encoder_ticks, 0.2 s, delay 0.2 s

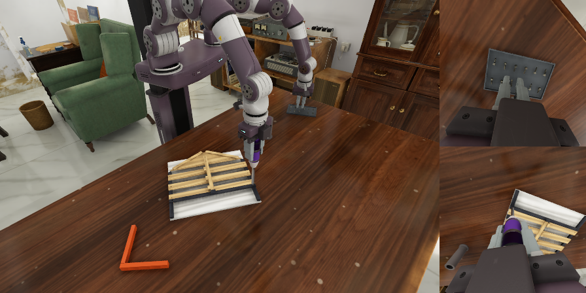R joints 17 44 24 71 0 41 -1, 520 -323 935, 1 0 -100, -28 -96 -1, 35. L joints 8 62 23 69 -22 28 116, 499 286 801, -3 16 -99, 97 24 1, 14. Torso joints 776. Base. Camera 753 -846 1423, -44 64 -63, 84 53 -5
2236,2546,2322,2855,2051,2510,2041,35,2135,2754,2312,2836,1801,2368,3363,14,776,0,0,2048

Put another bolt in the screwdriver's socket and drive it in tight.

2236,2547,2324,2856,2050,2505,2042,0,2135,2754,2312,2837,1800,2367,3363,14,776,0,0,2048
